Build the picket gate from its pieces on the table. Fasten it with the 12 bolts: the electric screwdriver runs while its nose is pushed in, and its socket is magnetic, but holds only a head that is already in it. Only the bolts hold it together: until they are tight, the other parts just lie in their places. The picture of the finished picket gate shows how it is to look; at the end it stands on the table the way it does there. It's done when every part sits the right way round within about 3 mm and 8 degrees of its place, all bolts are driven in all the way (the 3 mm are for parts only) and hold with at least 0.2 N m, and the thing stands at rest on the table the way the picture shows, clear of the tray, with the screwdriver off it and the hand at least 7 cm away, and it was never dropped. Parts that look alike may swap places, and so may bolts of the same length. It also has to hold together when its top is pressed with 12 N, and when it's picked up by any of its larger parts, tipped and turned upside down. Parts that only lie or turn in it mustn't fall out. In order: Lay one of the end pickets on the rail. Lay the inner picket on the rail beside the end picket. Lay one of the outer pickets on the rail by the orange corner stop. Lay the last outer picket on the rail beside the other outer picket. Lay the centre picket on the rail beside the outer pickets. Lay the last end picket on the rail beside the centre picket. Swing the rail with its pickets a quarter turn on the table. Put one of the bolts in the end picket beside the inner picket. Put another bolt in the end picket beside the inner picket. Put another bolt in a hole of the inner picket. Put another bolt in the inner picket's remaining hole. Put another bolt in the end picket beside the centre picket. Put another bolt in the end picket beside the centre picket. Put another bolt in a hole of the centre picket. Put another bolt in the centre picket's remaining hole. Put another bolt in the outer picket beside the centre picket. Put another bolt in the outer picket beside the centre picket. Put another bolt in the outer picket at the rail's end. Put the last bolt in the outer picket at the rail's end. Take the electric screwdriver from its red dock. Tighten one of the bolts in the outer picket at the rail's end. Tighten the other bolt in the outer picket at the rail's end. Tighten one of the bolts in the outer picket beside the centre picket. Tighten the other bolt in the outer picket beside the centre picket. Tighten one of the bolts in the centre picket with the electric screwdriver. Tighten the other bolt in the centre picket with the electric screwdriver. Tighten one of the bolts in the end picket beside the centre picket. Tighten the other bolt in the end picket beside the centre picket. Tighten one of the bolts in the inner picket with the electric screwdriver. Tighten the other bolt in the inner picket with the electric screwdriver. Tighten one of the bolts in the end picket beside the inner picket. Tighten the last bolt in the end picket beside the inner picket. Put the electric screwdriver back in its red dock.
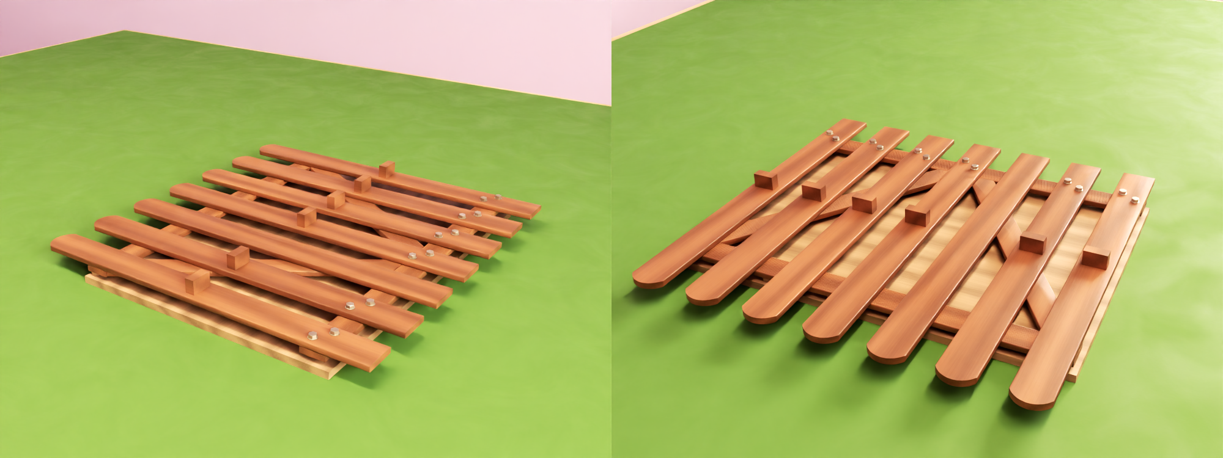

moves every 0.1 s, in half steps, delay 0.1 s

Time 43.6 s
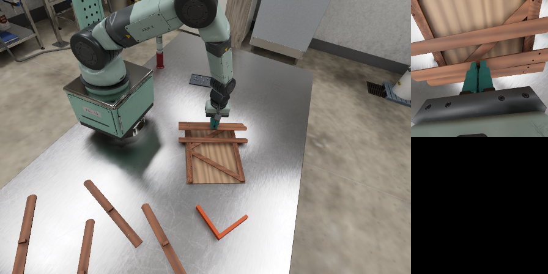C549 R532682422500600500400500490007e502551401

hold
hold
hold
hold
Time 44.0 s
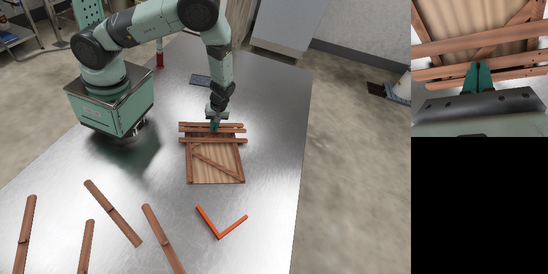C549 R532685422500600500400500491007e504552402

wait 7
R500502500
R500508500
R500512500
R500512498
R500512498
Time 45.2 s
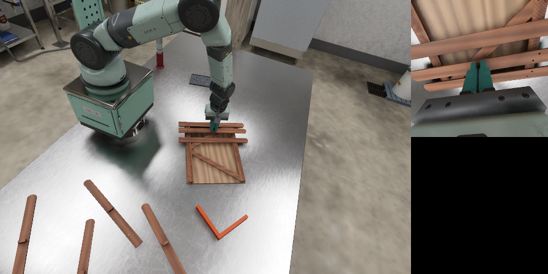C549 R532686422500600500400500491007e504553403

R500514500
R500512500
R500510500
hold
